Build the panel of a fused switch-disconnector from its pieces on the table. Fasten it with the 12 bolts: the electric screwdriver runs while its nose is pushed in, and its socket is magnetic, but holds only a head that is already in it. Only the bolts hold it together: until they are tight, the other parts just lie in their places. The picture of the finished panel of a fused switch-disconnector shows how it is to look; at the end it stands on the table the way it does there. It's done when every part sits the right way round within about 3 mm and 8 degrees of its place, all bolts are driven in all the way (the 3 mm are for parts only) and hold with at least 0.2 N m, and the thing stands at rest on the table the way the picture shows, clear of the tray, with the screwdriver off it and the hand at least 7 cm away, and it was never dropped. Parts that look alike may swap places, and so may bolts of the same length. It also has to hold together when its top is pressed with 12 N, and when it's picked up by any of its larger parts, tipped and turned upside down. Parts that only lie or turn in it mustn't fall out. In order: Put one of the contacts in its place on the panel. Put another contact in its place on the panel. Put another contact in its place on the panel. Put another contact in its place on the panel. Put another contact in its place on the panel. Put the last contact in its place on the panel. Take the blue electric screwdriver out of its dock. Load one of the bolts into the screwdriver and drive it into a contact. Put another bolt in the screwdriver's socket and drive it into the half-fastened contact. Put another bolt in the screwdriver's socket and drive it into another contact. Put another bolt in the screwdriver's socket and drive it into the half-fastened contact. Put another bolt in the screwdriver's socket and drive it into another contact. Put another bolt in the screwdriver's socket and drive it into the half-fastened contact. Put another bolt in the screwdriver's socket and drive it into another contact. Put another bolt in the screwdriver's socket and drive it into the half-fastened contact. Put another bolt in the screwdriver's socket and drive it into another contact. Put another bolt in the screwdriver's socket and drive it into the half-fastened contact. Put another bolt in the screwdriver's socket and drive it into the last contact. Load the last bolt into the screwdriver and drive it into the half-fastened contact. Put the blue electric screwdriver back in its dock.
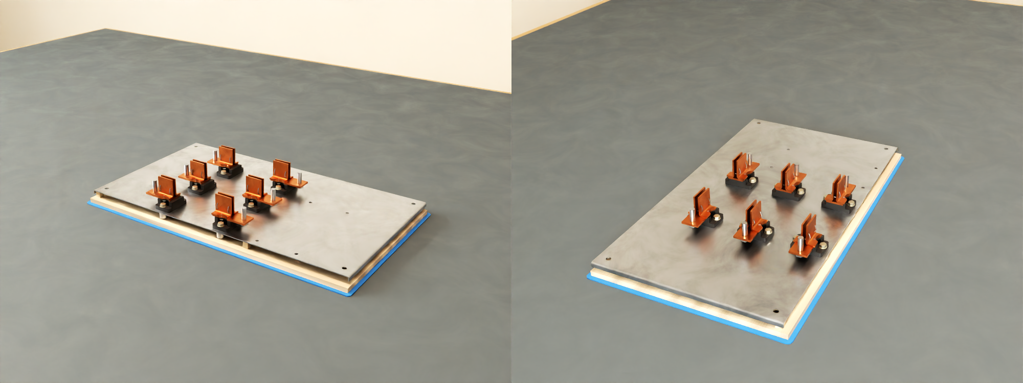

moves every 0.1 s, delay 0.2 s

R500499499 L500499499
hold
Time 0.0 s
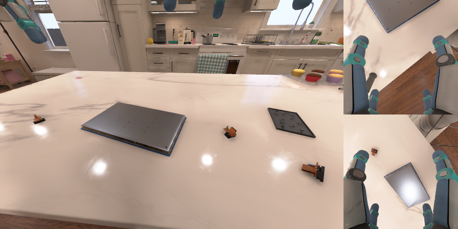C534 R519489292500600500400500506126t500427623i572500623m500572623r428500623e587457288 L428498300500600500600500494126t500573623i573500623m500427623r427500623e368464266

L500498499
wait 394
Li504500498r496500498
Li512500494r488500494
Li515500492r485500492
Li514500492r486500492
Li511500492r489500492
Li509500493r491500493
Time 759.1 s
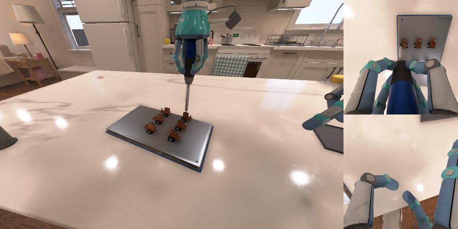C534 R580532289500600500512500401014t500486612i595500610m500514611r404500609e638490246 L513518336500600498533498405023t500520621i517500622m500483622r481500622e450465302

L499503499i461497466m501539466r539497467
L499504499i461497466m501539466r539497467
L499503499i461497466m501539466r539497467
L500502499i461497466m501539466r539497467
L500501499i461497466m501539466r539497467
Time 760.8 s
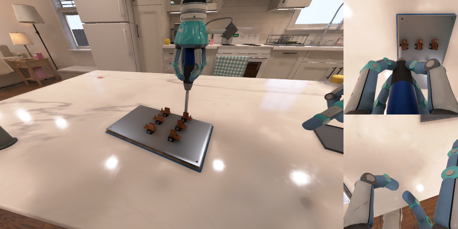C534 R580532289500600500512500401014t500486612i595500610m500514611r404500609e638490246 L513523336501600498533498405023t500520621i517500622m500483622r481500622e449467303

Li461497466m501540466r539497467
Li461497466m501539466r539497467
Li461497466m501539466r539497467
Li461497466m501539466r539497467
L498498499500500499500i461497466m501539466r539497467
L497499500499500498500i461497466m501540466r539497467
L496500501499500497500i461497466m501540465r539497467
L495499501498500497500i461497466m501540465r539497467
L496498501499500497500i461497466m501540465r539497467
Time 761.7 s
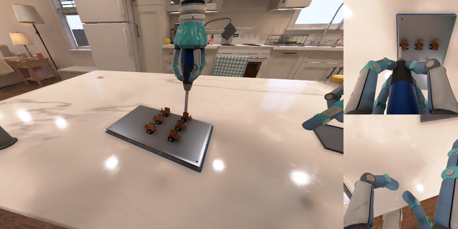C534 R580532289500600500512500401014t500486612i595500610m500514611r404500609e637490246 L512524337502600498533497405023t500520621i517500622m500483622r481500622e447468303

L498498500499500498500i461497466m501540465r539497467
L499499499i461497466m501539465r539497467
L500500499i461497466m501540465r539497467
L500501499i461497466m501540465r539497467
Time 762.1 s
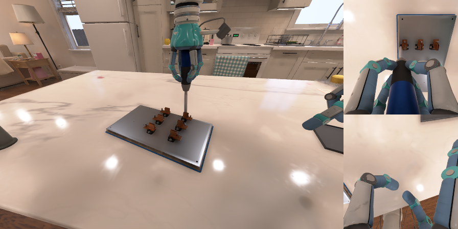C534 R580531289500600500512500401014t500486612i595500610m500514611r404500609e638490246 L511524337506600496532494406023t500520621i517500622m500483622r481500622e445469303

L500503499i461497466m501540465r539497467
Li461497466m501540465r539497467
Li461497466m501540465r539497467
L500502498i461497466m501539465r539497467
Li461497466m501540465r539497467
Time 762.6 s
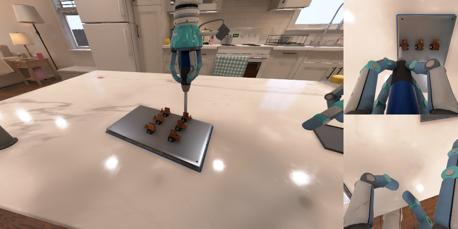C534 R580532289500600500512500401014t500486612i595500610m500514611r404500609e638490246 L511525338506600496532494406023t500520621i517500622m500483622r481500622e445469303

L500502499t500474482i461497466m501540465r539497467
Li461497466m501540465r539497467
Li461497466m501540465r539497467
Li461497466m501540465r539497467
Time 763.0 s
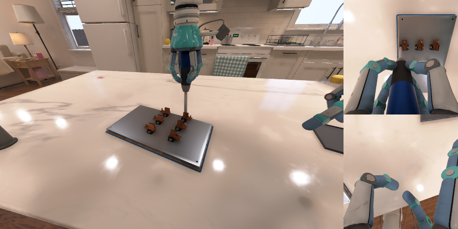C534 R580532289500600500512500401014t500486612i595500610m500514611r404500609e638490246 L511525337506600496532494406023t500520621i517500622m500483622r481500622e445469303

L500502499i461497466m501540465r539497467
Li461497466m501540465r539497467
Li461497466m501540465r539497467
Li461497466m501540465r539497467
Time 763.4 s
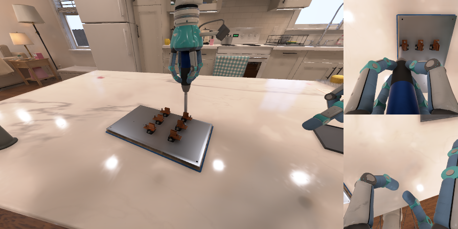C534 R580532289500600500512500401014t500486612i595500610m500514611r404500609e638490246 L511525338506600496533494406023t500520621i517500622m500483622r481500622e446469303

Li461497466m501540465r539497467
L500502499i461497466m501540465r539497467
Li461497466m501540465r539497467
Li461497466m501540465r539497467
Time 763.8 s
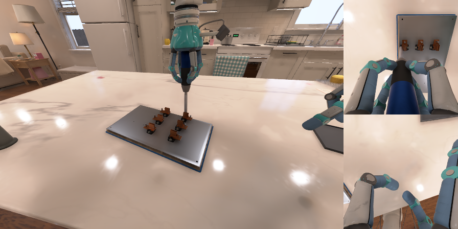C534 R580532289500600500512500401014t500486612i595500610m500514611r404500609e638490246 L511525338506600496532494406023t500520621i517500622m500483622r481500622e446469303

Li461497466m501540465r539497467
Li461497466m501540465r539497467
Li461497466m501540465r539497467
L500502498i461497466m501540465r539497467
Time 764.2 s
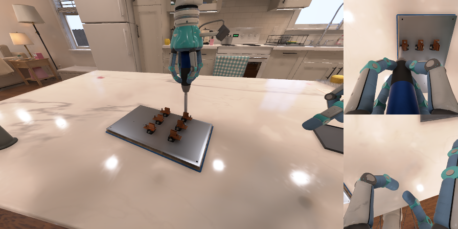C534 R580531289500600500512500401014t500486612i595500610m500514611r404500609e638490246 L511525338506600496532494406023t500520621i517500622m500483622r481500622e446469303

L501502498501500501500i461497466m501540465r539497467
L502502497501500502500i461497466m501540465r539497467
L504502497501500503500i461497466m501540465r539497467
L504502497501500504500i461497466m501540465r539497467
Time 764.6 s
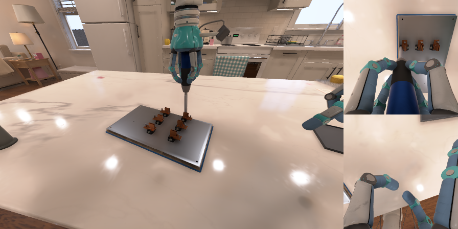C534 R580531289500600500512500401014t500486612i595500610m500514611r404500609e638490246 L511525337505600497533495406023t500520621i517500622m500483622r481500622e446469303

L503502497501500503500i461497466m501540465r539497467
L502502498501500502500i461497466m501540465r539497467
L501502498i461497466m501540465r539497467
Li461497466m501540465r539497467
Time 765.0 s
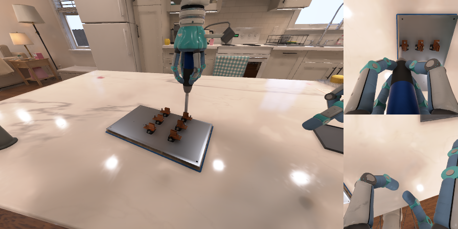C534 R580532289500600500512500401014t500486612i595500610m500514611r404500609e638490246 L513525337501600498533498406023t500520621i517500622m500483622r481500622e449468303

Li461497466m501540465r539497467
L500503499i461497466m501540465r539497467
Li461497466m501540465r539497467
Li461497466m501540465r539497467
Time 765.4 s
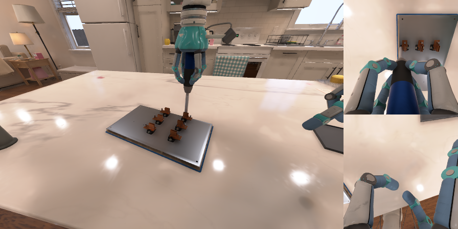C534 R580531289500600500512500401014t500486612i595500610m500514611r404500609e638490246 L513525336501600499533499406023t500520621i517500622m500483622r481500622e450468303

L499502499i461497466m501540465r539497467
Li461497466m501540465r539497467
Li461497466m501540465r539497467
Li461497466m501540465r539497467
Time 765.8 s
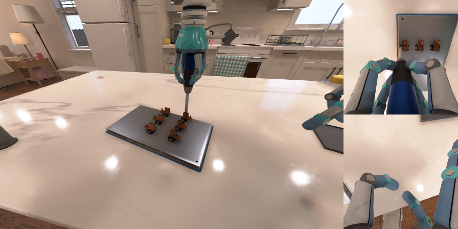C534 R580531289500600500512500401014t500486612i595500610m500514611r404500609e638490246 L513525336501600499533499406023t500520621i517500622m500483622r481500622e450469303

L500503499i461497466m501540465r539497467
Li461497466m501540465r539497467
Li461497466m501540465r539497467
Li461497466m501540465r539497467
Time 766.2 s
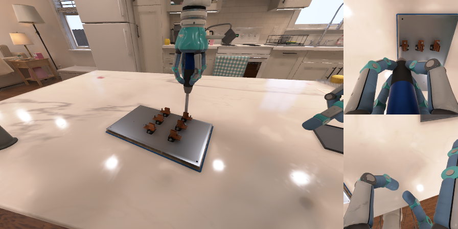C534 R580531289500600500512500401014t500486612i595500610m500514611r404500609e638490246 L513526337501600499533499406023t500520621i517500622m500483622r481500622e450469303

Li461497466m501540465r539497467
Li461497466m501540465r539497467
Li461497466m501540465r539497467
Li461497466m501540465r539497467
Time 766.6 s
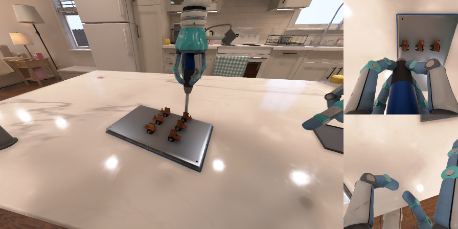C534 R580531289500600500512500401014t500486612i595500610m500514611r404500609e638490246 L513526337501600499533499406023t500520621i517500622m500483622r481500622e450469303

Li461497466m501540465r539497467
Li461497466m501540465r539497467
Li461497466m501540465r539497467
Li461497466m501540465r539497467
